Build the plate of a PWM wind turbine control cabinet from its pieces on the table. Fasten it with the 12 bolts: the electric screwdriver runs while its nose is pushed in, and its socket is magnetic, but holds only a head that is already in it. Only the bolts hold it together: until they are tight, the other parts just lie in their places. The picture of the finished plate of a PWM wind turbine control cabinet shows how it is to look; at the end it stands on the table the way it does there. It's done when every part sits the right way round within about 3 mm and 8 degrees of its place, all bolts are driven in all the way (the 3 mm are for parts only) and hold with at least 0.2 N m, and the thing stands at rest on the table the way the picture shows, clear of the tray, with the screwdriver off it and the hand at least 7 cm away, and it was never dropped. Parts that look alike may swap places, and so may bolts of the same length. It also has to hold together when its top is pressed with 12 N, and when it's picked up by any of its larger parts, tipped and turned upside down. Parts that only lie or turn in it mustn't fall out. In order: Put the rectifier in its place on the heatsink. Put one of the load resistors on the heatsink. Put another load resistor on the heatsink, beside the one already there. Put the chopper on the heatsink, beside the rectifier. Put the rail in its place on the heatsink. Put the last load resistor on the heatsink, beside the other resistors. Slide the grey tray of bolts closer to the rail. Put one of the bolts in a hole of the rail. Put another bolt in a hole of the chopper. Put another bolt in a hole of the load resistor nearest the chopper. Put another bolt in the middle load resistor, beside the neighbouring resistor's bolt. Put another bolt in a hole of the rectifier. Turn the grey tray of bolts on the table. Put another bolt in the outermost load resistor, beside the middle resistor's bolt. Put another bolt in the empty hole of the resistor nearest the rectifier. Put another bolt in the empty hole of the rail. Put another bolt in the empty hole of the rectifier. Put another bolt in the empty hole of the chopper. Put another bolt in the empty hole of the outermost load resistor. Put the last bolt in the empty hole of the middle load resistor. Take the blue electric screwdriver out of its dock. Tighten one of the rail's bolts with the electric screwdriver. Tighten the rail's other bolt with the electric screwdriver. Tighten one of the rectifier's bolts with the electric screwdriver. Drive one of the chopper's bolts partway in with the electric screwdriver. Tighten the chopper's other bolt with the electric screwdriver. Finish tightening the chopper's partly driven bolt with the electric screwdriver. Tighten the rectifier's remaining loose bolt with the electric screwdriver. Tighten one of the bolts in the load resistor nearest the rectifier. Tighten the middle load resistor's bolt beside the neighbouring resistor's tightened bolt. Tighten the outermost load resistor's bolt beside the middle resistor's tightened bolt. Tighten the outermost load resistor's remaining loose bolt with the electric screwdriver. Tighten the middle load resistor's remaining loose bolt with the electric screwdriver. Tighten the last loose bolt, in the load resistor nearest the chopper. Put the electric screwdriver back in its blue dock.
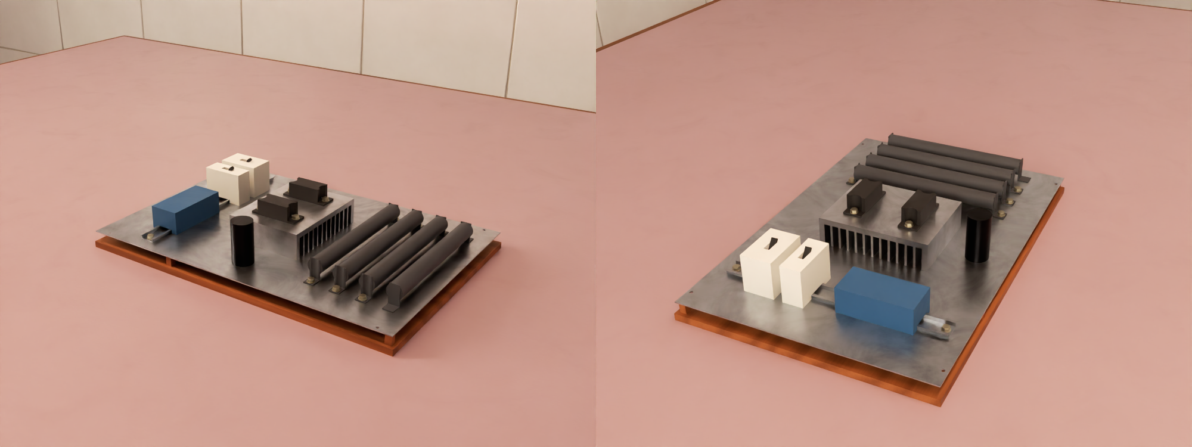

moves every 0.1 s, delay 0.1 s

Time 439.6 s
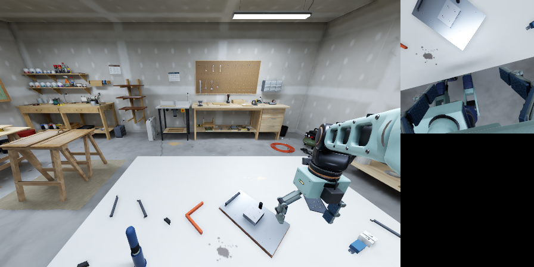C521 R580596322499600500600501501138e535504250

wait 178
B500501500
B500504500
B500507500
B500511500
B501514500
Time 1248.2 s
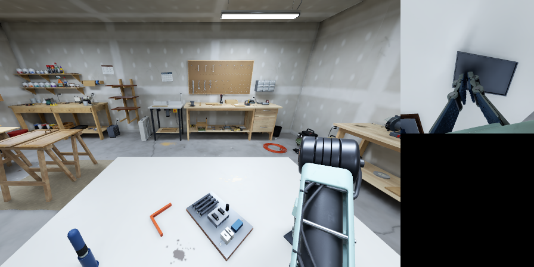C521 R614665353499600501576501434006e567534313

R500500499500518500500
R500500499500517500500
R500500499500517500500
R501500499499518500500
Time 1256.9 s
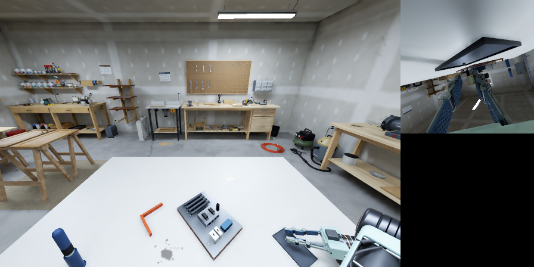C521 R605663351412531536462500407029e610580301

hold
hold
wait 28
R500500500500500500490
R500501500
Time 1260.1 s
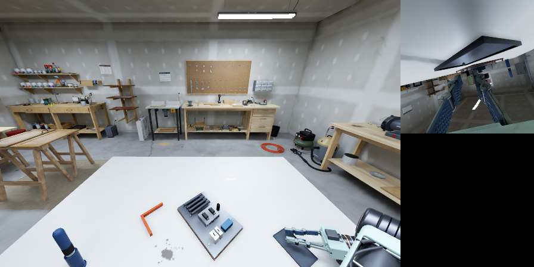C521 R605663351412531536462500407029e610580301

R500503500500500500485
R499506500
R499508500
R499508501
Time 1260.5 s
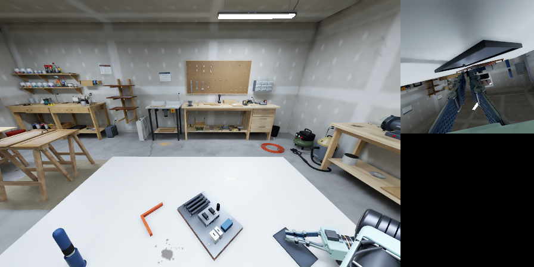C521 R605664351412531536462500407011e610581301

R500508500
R500508500
R500508500
R500506500
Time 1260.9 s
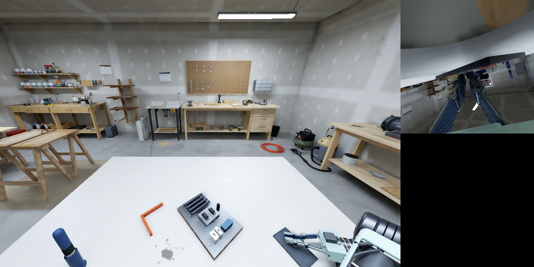C521 R605668351412531536462500407011e610584301

R500504500
R500503500500500500500
hold
hold
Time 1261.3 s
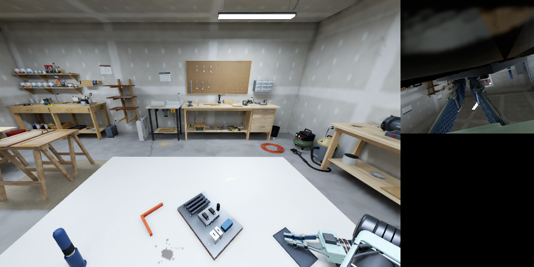C521 R605669351412530536462500407011e611586301

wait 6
R501501500499500499500
R501500500
R501501500499500499500
hold
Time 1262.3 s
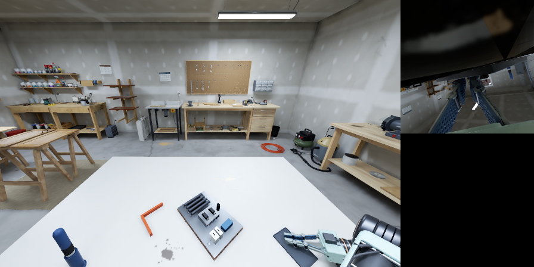C521 R605669351412531536463499407011e611586301

hold
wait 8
R501501499501500500500
R501500499
R501500499501500500500
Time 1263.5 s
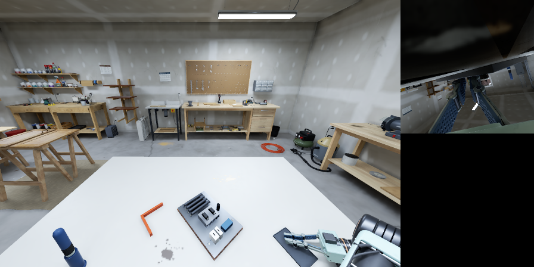C521 R605669351412530535463500407011e611586301

R501501499
hold
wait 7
R500501500499500500500
R501500501498500500500
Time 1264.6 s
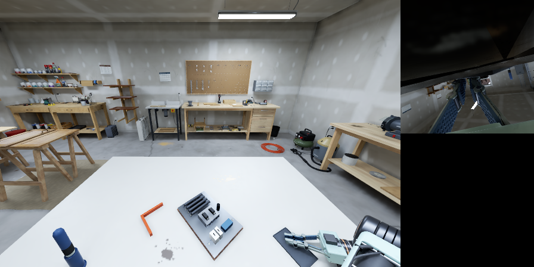C521 R605669351411530536463501407011e611586301

hold
R500500500499500500500
R500501500
hold
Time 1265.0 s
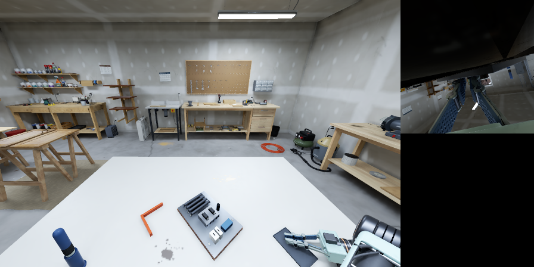C521 R605669351411530535463499407011e611586301

hold
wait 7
R499500500501500500500
R499500500502500500500
hold
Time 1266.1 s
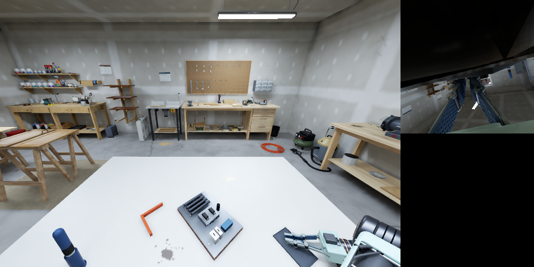C521 R605669351411530535463500407011e611587301

R500501500
hold
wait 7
R500501500500500499489
hold
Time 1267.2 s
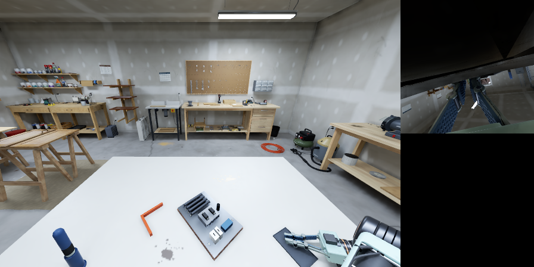C521 R605669351411530536463500407008e611587301

hold
hold
hold
hold
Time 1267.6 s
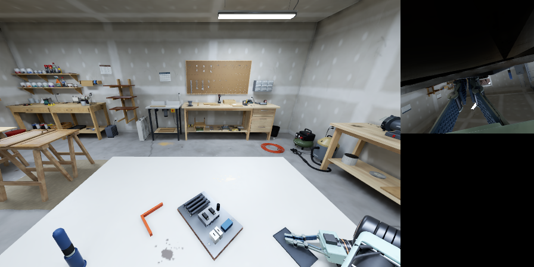C521 R605669351411530536463501407006e611587301

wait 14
R500500501
R500499501
R500496501
R500493500
R500491500
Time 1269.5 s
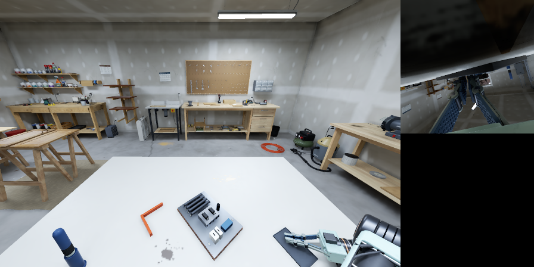C521 R605668351412530536463501407006e611586301

R498488501501498499500
R495482503504496497500
R492477505506495494500
R489476506507492492500
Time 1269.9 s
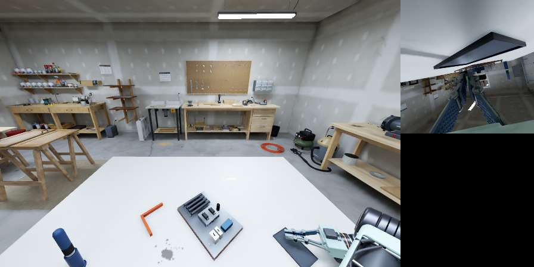C521 R604661352411532534466506406006e609580301

R486476508508490491500
R485480509509489491500
R484484509511488491500
R485490510511488491500
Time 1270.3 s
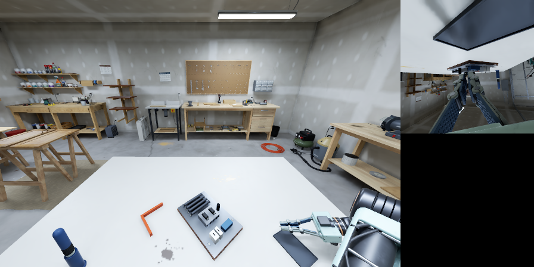C521 R597651356412541524485525404006e602564305

R485495510510488491500
R485497509510487492500
R485498509510487492500
R485499510510487492500
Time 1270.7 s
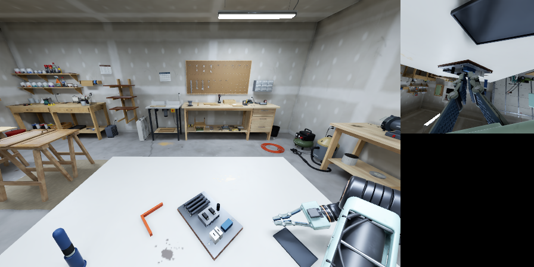C521 R591649359414548516505539408006e598560308

R485499510510486493500
R485499510511486494500
R485500509510486494500
R485500509510486495500
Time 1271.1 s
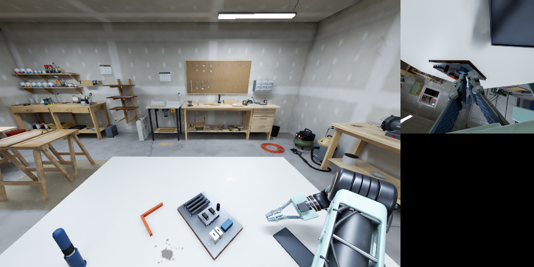C521 R584649363417555506528551419006e593557311

R485499510510486495500
R485499510510486495500
R484500509511486495500
R484501509511486496500
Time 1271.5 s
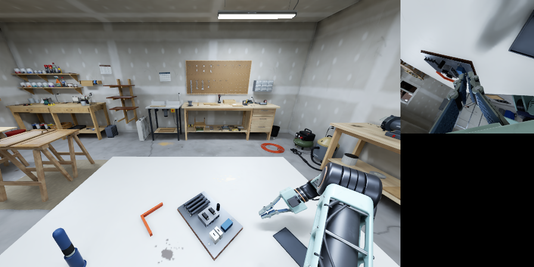C521 R577649368421561497548560436006e588555315

R485500509510485497500
R486499510510485497500
R486500510510485497500
R485500509510485497500
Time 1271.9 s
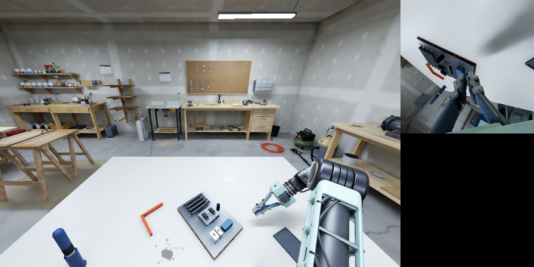C521 R570649372426566489565566463006e582554319

R485500509510485498500
R485500509510485498500
R485501509510485498500
R485501510510485498500
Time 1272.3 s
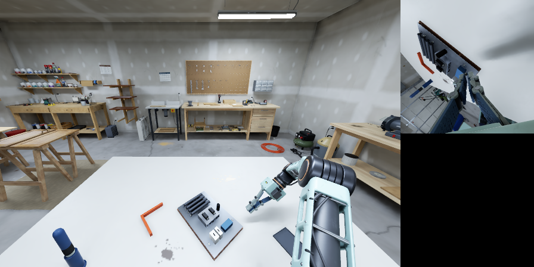C521 R564649376431570483572568486006e579553321

R487501509510486498500
R486500509510485499500
R486500509510485499500
R486501509510485498500
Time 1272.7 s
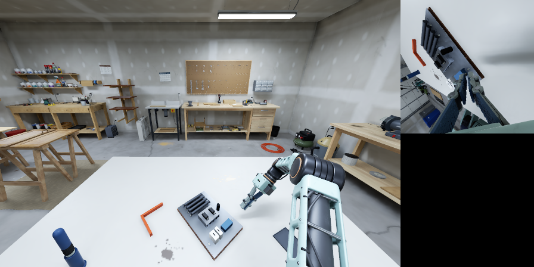C521 R558649380437574479574566514006e575553323

R485500509511485499500
R486500509510485499500
R486500509510485499500
R486500509510484498500
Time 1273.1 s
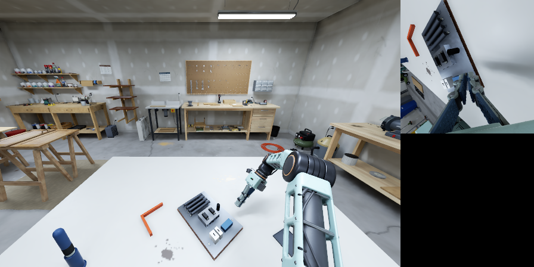C521 R551650384443579477568561541006e571552325

R486499509509484498500
R485500510510484499500
R486500509510485499500
R486499508509485499500
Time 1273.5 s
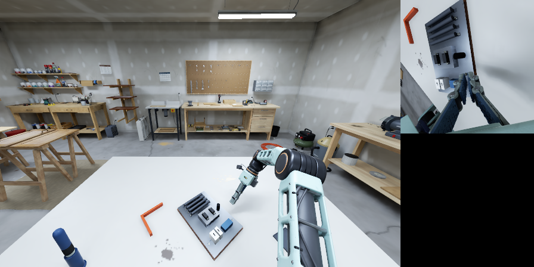C521 R545650388451584476556552565006e566552327

R486499509509484498500
R486500509509484498500
R487500509509484498500
R487500510509484499500
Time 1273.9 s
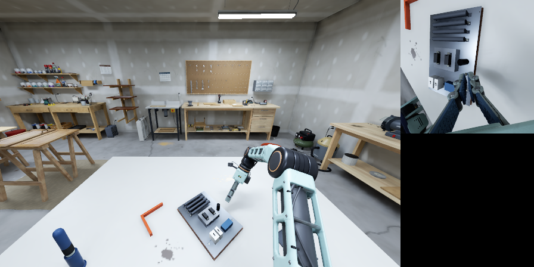C521 R539649392459588476539541583006e562551328

R487500510509484498500
R487501508509484498500
R486501508508484498500
R487501508508484498500
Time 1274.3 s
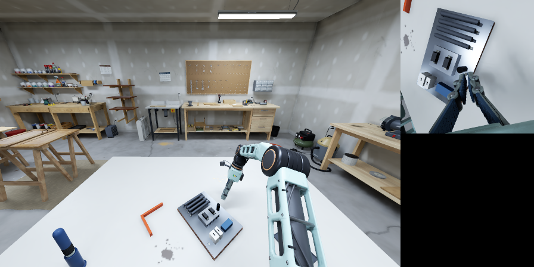C521 R533649396467592479517528595006e557550329

R487501509508484497500
R487500508508484497500
R486500509508483497500
R487501509507484497500
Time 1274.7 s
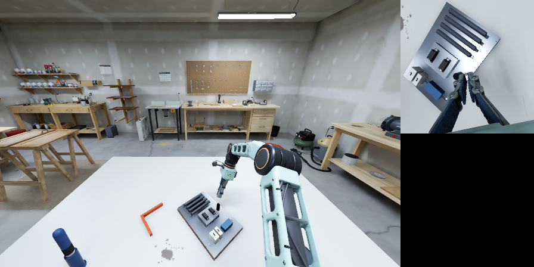C521 R526650401476596484490514598006e551549330

R487501509506484497500
R487501508506483496500
R487501508507483496500
R487502509507483496500
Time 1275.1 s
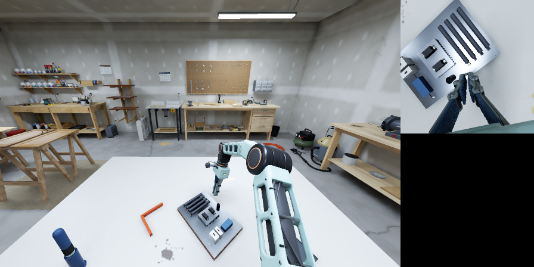C521 R520650404484598487469507595006e547550331

R486505509506483496500
R487509509505484496500
R489511508504486496500
R491512507504489497500
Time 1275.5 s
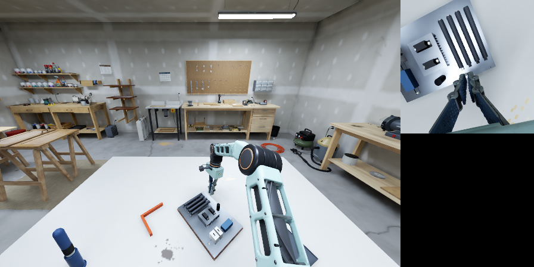C521 R515653408493599492446503584006e542551333

R493513505503491498500
R496510502502495499500
R499506501501498499500
R500503500
